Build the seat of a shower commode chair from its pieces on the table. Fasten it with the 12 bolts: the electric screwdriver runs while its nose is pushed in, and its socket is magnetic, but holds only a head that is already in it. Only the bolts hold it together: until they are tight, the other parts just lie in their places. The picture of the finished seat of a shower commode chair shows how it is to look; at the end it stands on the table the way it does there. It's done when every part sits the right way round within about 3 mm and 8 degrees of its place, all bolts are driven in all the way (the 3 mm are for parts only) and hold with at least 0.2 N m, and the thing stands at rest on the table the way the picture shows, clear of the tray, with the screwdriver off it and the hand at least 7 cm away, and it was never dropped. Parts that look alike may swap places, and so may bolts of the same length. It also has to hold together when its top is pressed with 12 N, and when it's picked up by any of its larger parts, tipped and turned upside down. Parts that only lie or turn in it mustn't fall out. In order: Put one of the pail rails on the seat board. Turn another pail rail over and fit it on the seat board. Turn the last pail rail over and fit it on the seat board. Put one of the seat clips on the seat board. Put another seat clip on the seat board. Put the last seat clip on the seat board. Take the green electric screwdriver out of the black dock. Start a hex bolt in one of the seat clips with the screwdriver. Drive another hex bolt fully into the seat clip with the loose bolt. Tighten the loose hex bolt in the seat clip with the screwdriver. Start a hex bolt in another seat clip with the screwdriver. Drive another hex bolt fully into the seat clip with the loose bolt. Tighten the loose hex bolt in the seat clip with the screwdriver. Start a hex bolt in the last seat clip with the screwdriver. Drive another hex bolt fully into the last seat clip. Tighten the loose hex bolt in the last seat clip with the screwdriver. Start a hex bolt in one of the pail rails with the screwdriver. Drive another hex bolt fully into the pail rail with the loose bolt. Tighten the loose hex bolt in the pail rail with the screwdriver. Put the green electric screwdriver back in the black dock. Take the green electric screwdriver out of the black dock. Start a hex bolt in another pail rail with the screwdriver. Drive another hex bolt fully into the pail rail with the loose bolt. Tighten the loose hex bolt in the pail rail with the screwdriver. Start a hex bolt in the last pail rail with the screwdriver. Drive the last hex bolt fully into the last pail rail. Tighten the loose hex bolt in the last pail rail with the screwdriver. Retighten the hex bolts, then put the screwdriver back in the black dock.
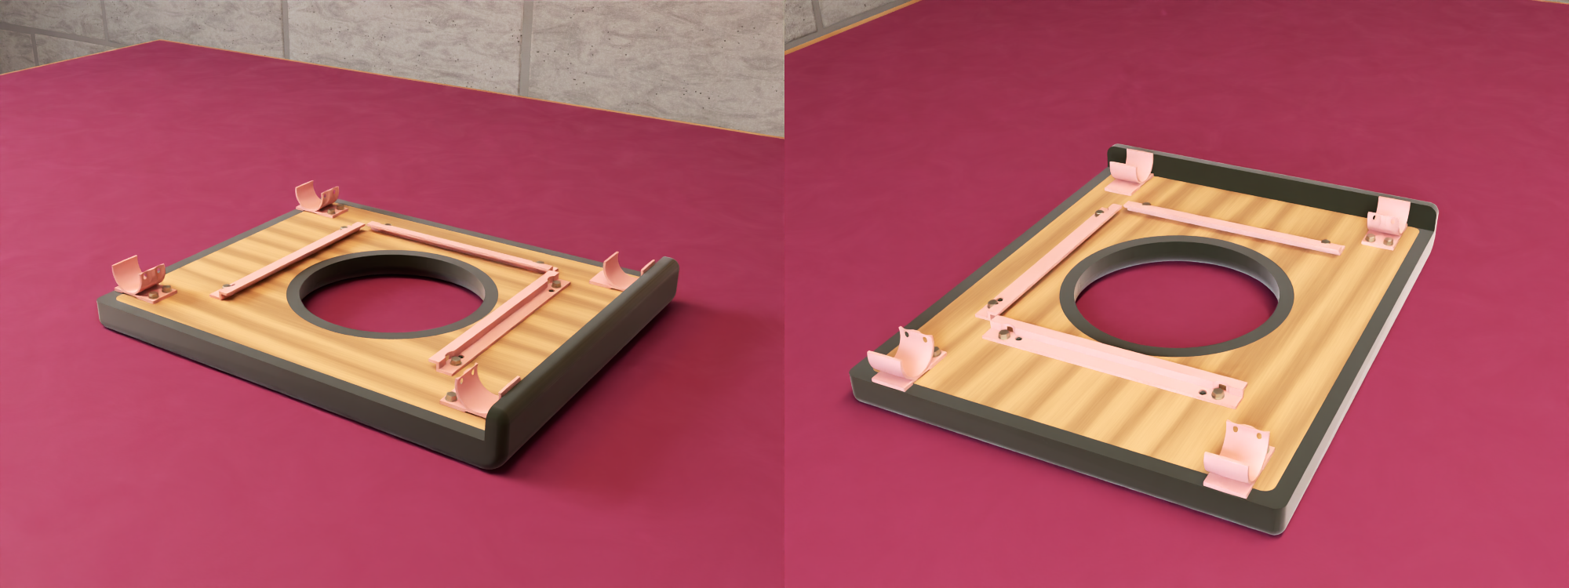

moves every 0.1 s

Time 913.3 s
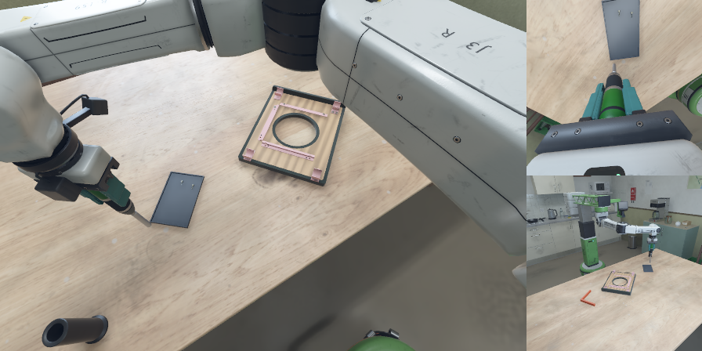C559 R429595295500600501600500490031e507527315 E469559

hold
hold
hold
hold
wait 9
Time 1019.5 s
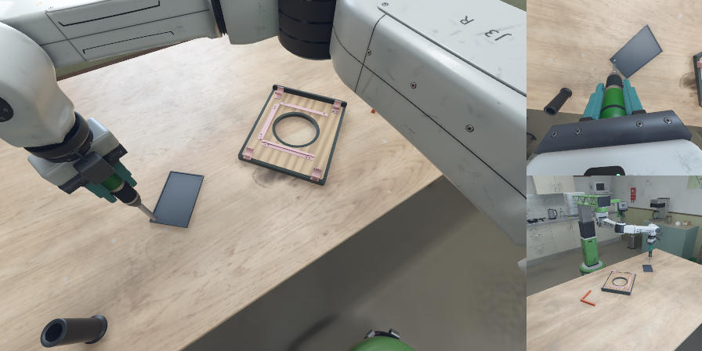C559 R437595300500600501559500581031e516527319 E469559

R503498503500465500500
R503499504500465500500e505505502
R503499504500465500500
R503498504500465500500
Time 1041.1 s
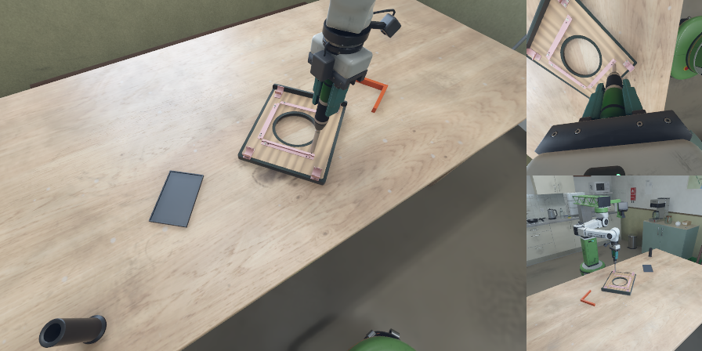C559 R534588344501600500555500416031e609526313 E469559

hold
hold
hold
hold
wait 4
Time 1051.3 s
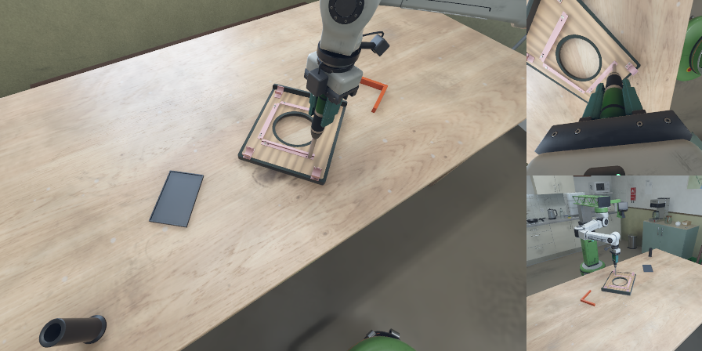C559 R533596345501600500555500416031e608531313 E469559

hold
hold
hold
hold
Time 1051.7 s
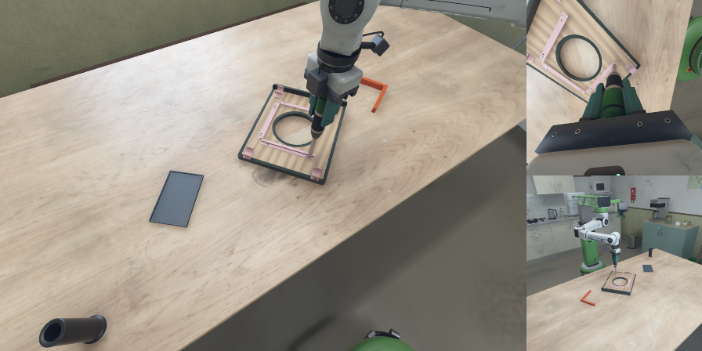C559 R533596345501600500555500416031e608531313 E469559

hold
hold
hold
hold
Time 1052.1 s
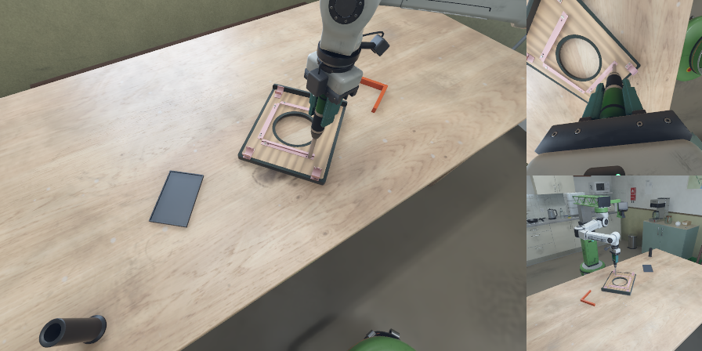C559 R533596345501600500555500416031e608531313 E469559

hold
hold
hold
hold
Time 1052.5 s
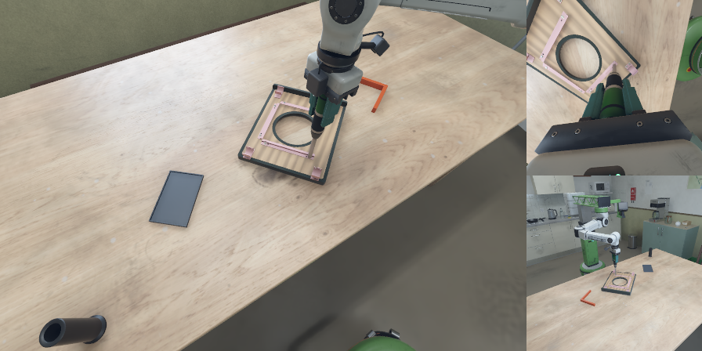C559 R533596345501600500555500416031e608531313 E469559

hold
hold
hold
hold
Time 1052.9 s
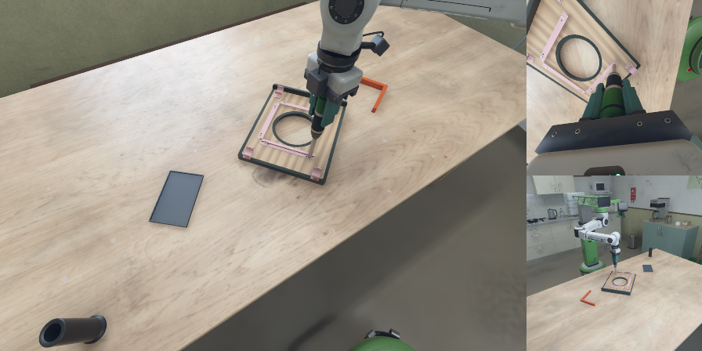C559 R533596345501600500555500416031e608531313 E469559

hold
hold
R500502500
R500500500
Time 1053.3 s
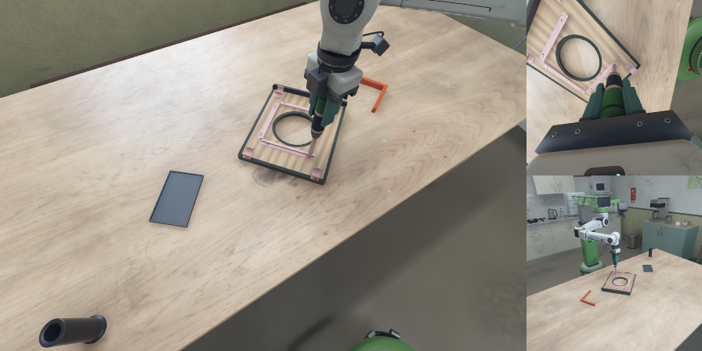C559 R533596345501600500555500416031e608531313 E469559

R497498499501500498500
R492499496503500494500
R485501493506500488500
R478503490508501483500
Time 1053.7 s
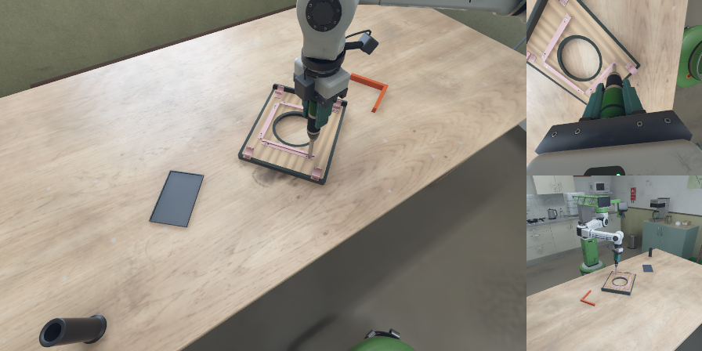C559 R529596342514599506554498416031e601527317 E469559

R474506489509501480500
R474509488510500479500
R477510488509499481500
R483509491507500486500e448494510
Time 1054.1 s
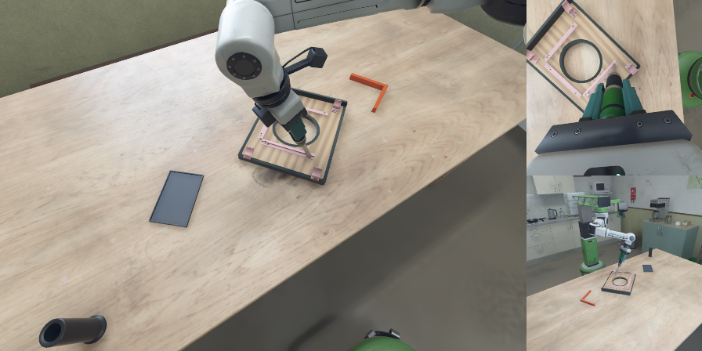C559 R518599338542589519553493415031e575523326 E469559

R489504496504500491500e464489504
R495495499
R497487501
R496482504499500503500
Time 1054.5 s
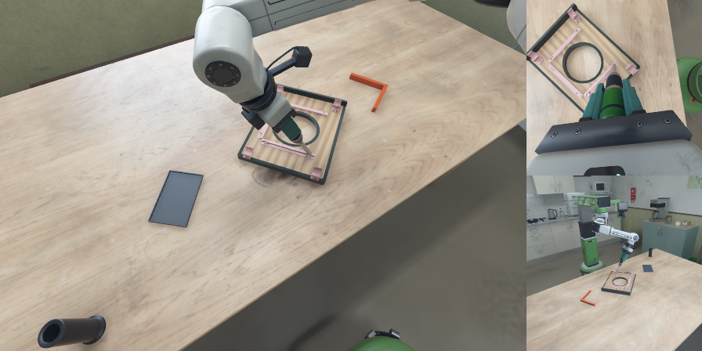C560 R514596336546586521553492416031e564519327 E469559

R492483508497500507500
R488484515494500512500
R485486522493500516500
R482488526492500518500
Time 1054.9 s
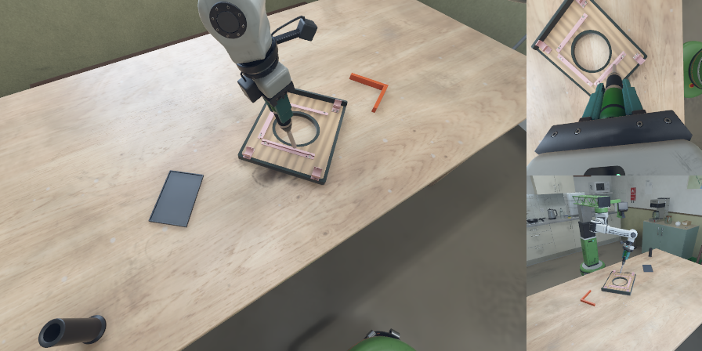C559 R510590345529595513554495416031e572517326 E469559

R482489527492500519500
R483491526492500518500
R486494522494500515500
R490496515496500511500
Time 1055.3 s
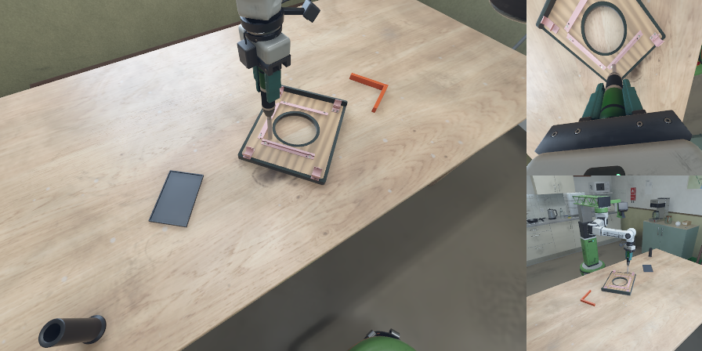C559 R504587355505600502554499416031e577523326 E469559

R495497508498500507500
R498498503
hold
hold
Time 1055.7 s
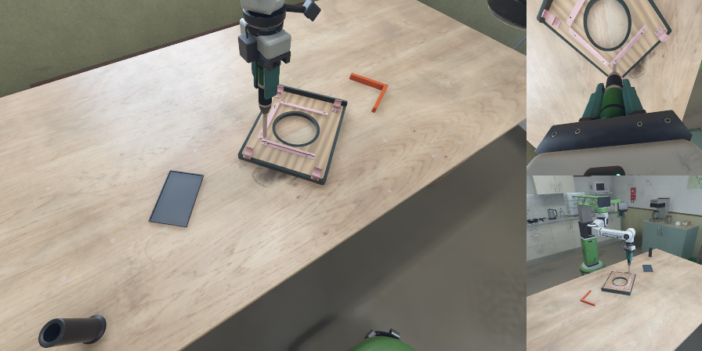C559 R503587356501600501554500416031e578524326 E469559

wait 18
R500499500
hold
R500501500
R500503500
R500504500
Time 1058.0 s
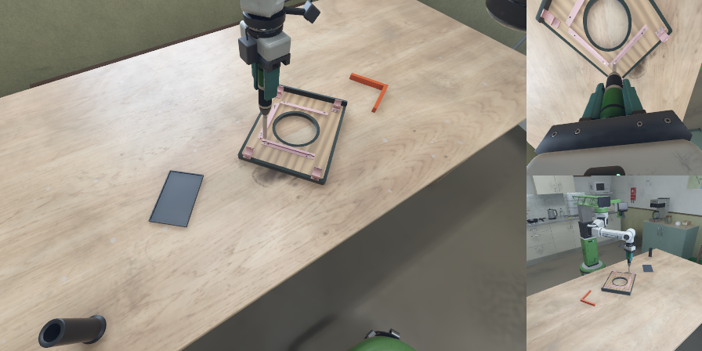C559 R503588356501600501554500416031e578525326 E469559

R500504500
R501504499
R501504499
R501504500
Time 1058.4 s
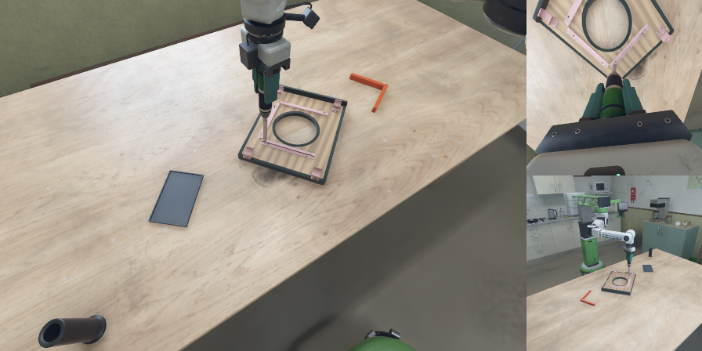C559 R503591356501600501554500416031e578526326 E469559

R500505500
R500504500
R500503500
R500502500
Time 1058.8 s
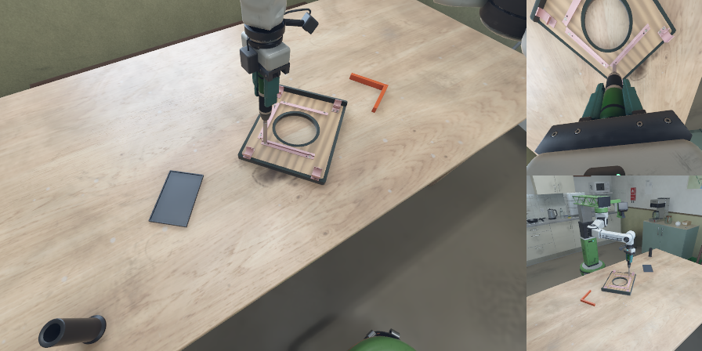C559 R503593356501600501554500416031e578527326 E469559

R500502500
R500502499
R501503499
R501503499
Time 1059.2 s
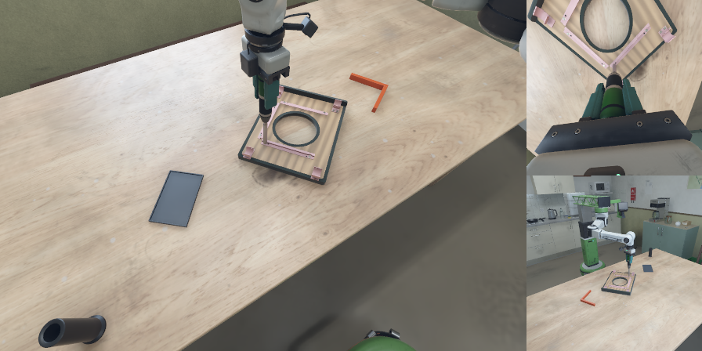C559 R503594356501600501554500416031e578528326 E469559

R500503500
R500504500499500500500
hold
R500503499
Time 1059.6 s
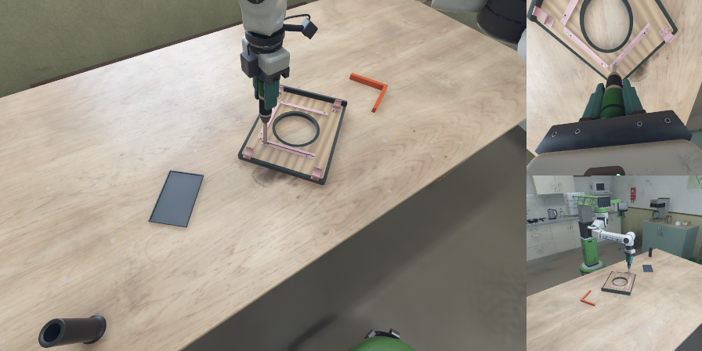C559 R503595356501600501554500416031e578528326 E469559

R500503499
hold
R500503499
hold
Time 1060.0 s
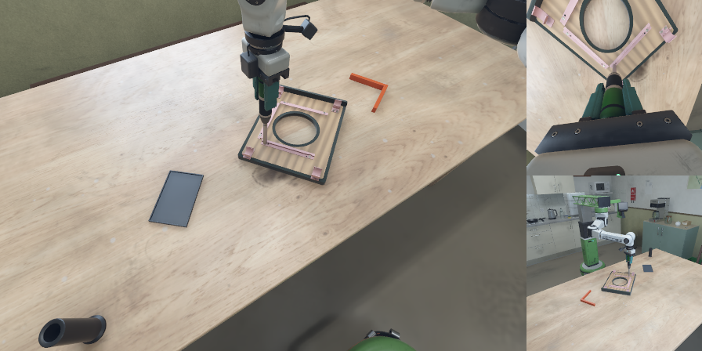C559 R503595356501600501554500416031e578529326 E469559

R500503500
hold
hold
R500503499
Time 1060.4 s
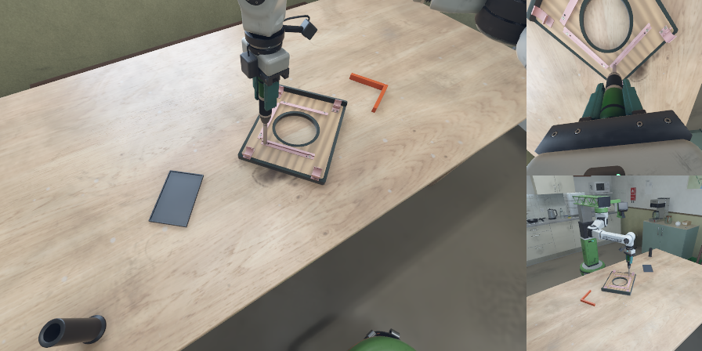C559 R503595356501600501554500416031e578529326 E469559

hold
hold
R500504499
hold
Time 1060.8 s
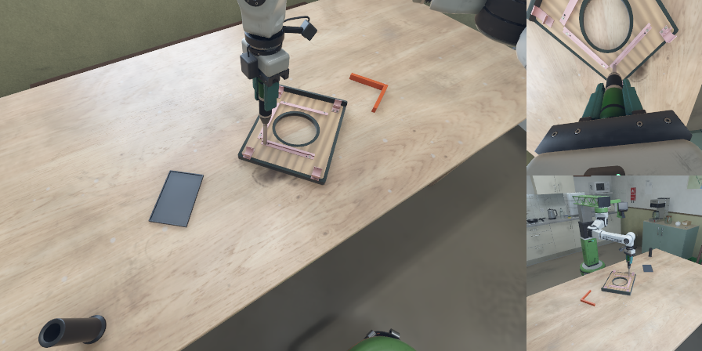C559 R503596356501600501554500416031e578529326 E469559

hold
R501503500
hold
hold
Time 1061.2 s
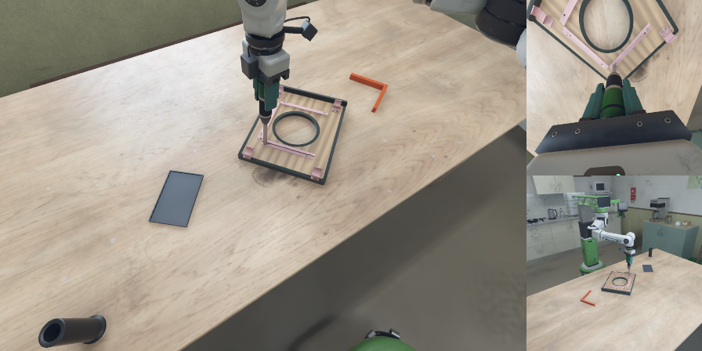C559 R503596356501600501554500416031e578529326 E469559

hold
hold
hold
hold
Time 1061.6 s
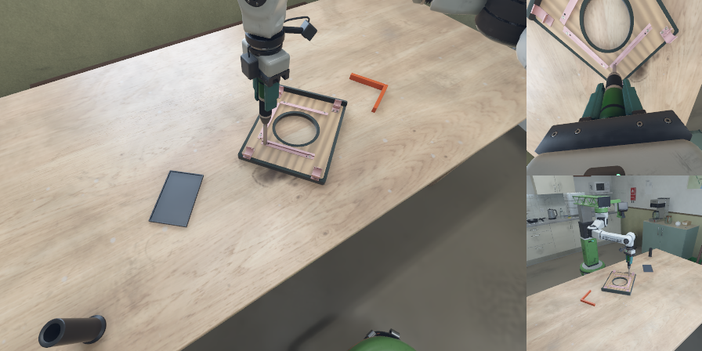C559 R503596356501600501555500416031e578529326 E469559

hold
hold
hold
hold
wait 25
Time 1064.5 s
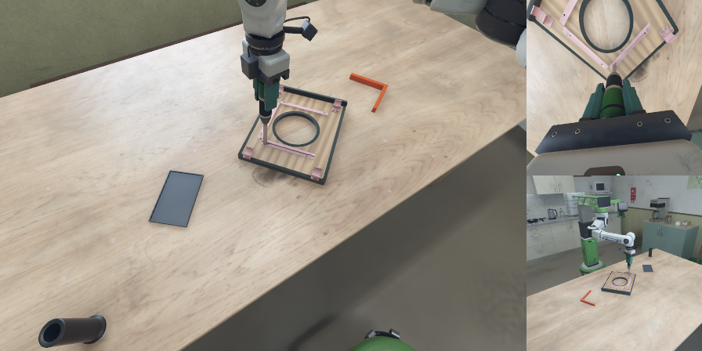C559 R503596356501600501554500416031e578529326 E469559

hold
hold
hold
hold
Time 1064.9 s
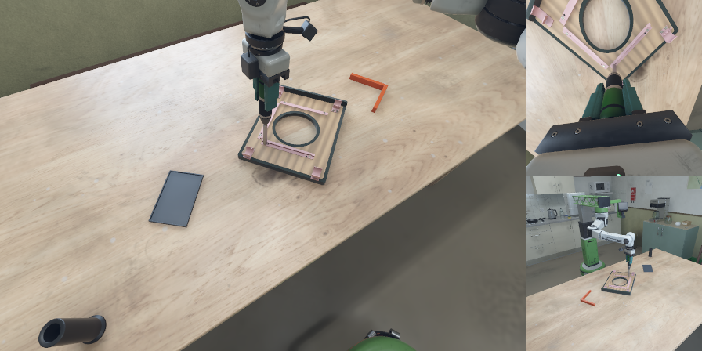C559 R503596356501600501554500416031e578529326 E469559

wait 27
R500501499
R501499498501500500500
R503498493505500502500
R506499487510500504500
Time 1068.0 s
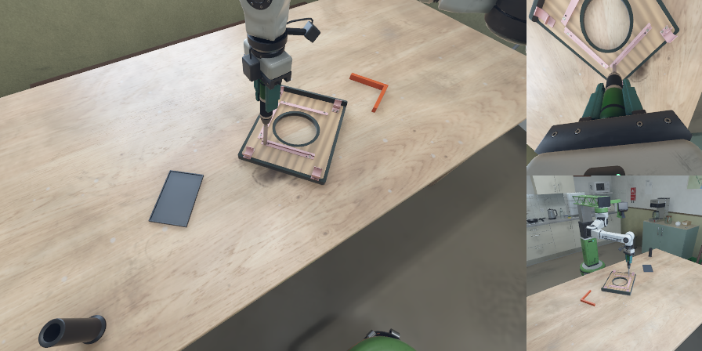C559 R504595354499600506554506416031e580528325 E469559

R509501480515500506500
R511504476519500508500
R513507474521500509500
R512509476520500508500
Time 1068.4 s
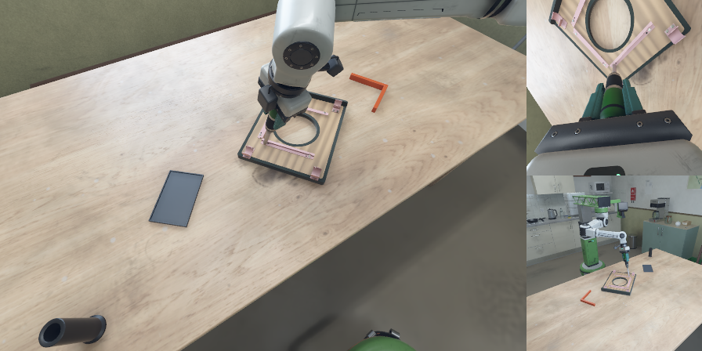C559 R508598344487593535551536422031e595527320 E469559

R509509482515500506500
R506505488510500504500
R504497494
R501489498
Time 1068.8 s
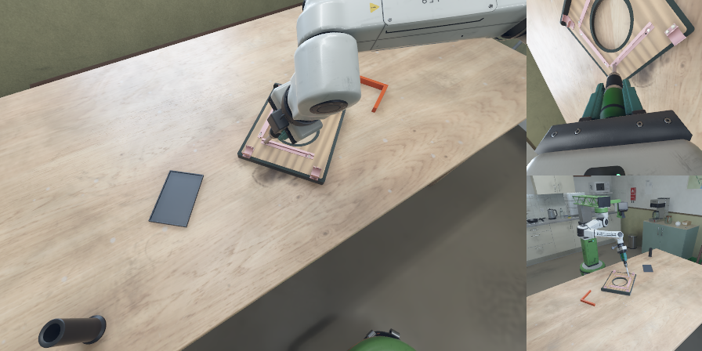C559 R511598340482587546549548427031e601528317 E469559

R495483503496500498500
R489481507491500497500
R481482516483500494500
R473484523477500492500
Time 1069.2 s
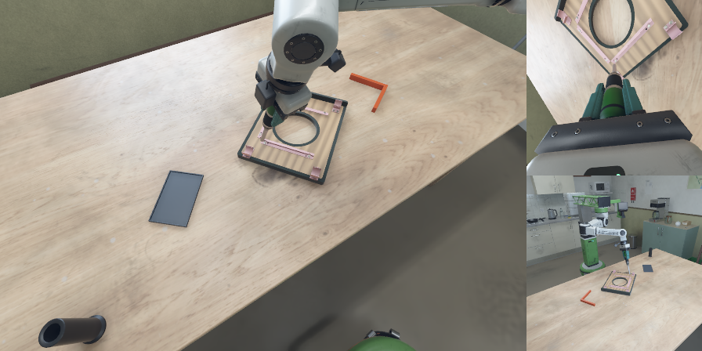C559 R505591344488595528552530420031e595524320 E469559

R469486527475499491500
R470487525476499492500
R476491519481500494500
R485496513489500496500
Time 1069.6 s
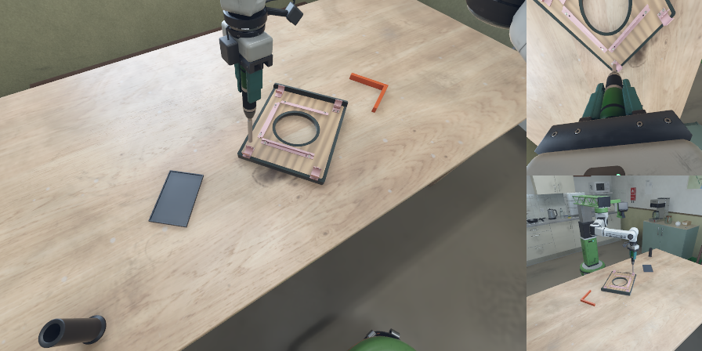C559 R493587353499600496554497416031e572524327 E469559

R494499506495500498500
R498499502
hold
hold
hold
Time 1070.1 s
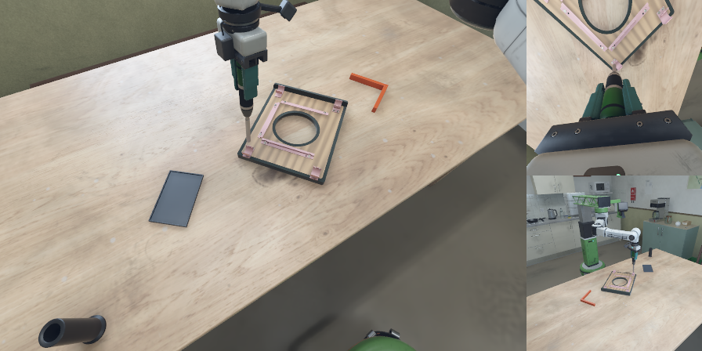C559 R492587354500600494555495416031e568525327 E469559

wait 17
R500499501
R500500503
R499501504
R499502503
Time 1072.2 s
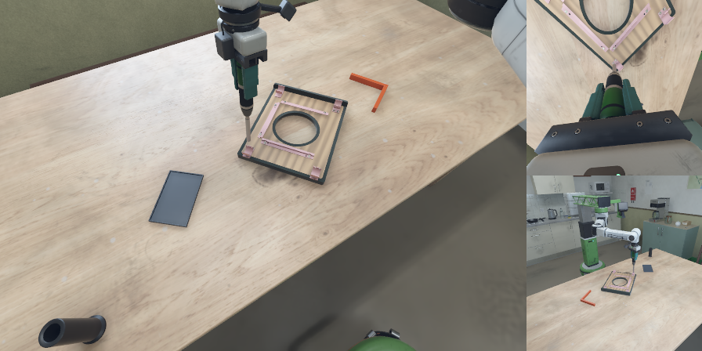C559 R492587356500600494554495416031e567525327 E469559

R500503501
R501504500
R501504500
R500504500
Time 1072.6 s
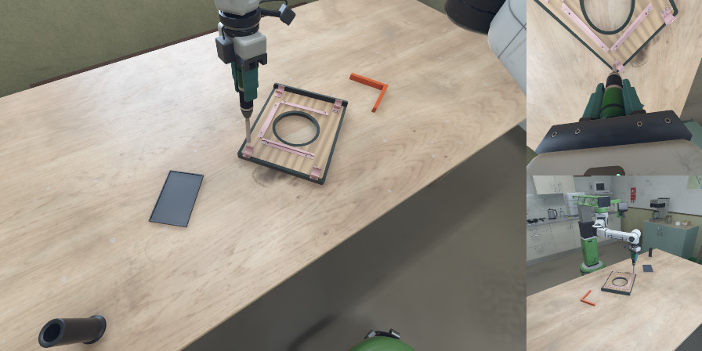C559 R492590356500600494554495416031e567526327 E469559

R500505500
R500505500
R500503500
R499501500
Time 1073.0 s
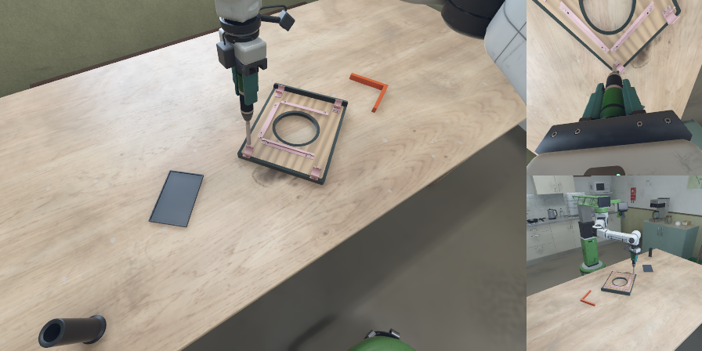C559 R492592356500600494554495416031e567528328 E469559

R499501499
R500501499
R500501499
R500502499
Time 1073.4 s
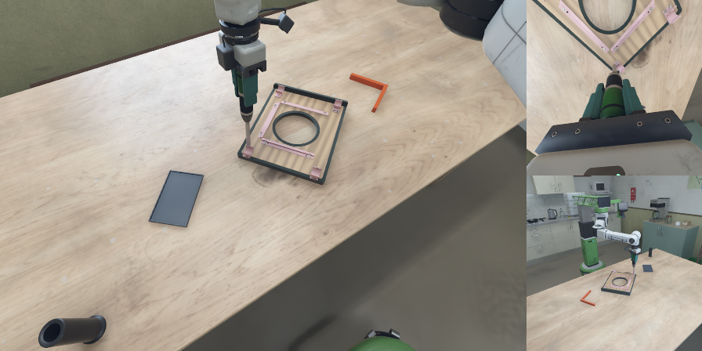C559 R492593356500600494554495416031e567528328 E469559

R500502499
R500502500
R501502500
R501503499
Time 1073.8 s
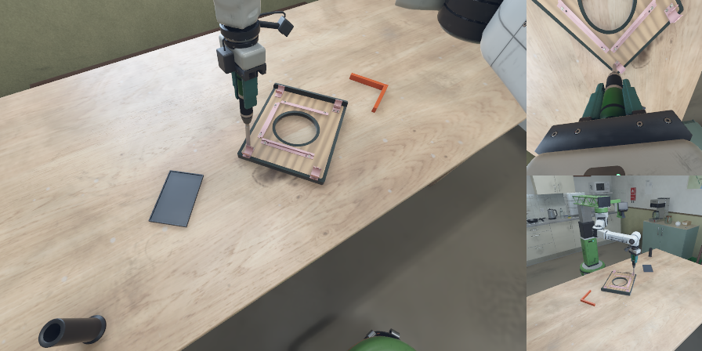C559 R492594356500600494554495416031e567529328 E469559

R501503499
R500504500
R500505500
R500505500
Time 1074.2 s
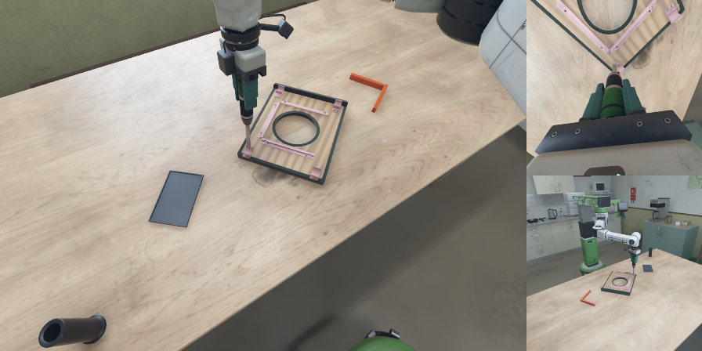C559 R492595356500600493554495416031e567529328 E469559

R500505500
R500506500
R500503500
hold
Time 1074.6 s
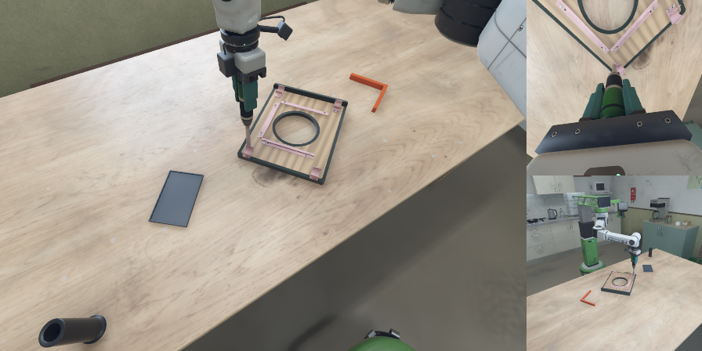C559 R492596356500600493555494417031e566530328 E469559

hold
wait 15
R501501500
R503499500500500502500
R507499502499501505500
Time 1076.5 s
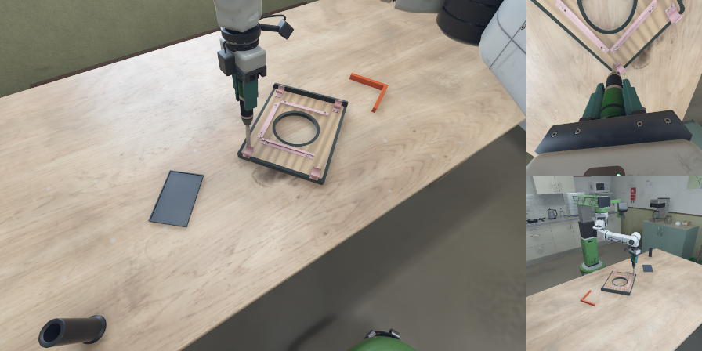C559 R492595356499600493555495416031e568530328 E469559

R513500504497501510500
R520502506495501515500
R525504507494500519500
R526506508493500520500
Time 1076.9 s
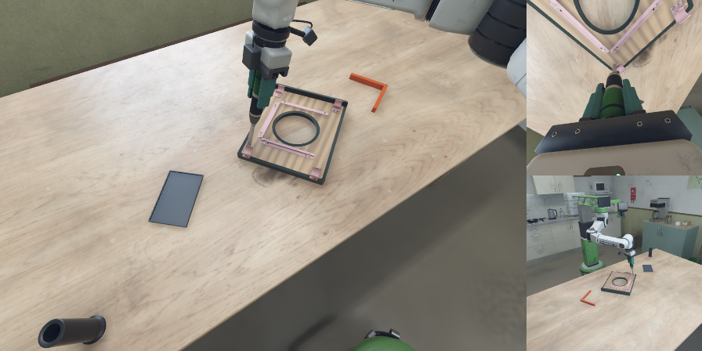C560 R498596357478597487555501416031e582537323 E469559

R523507508493501519500
R517506506494501514500
R511502504497500510500
R505496502
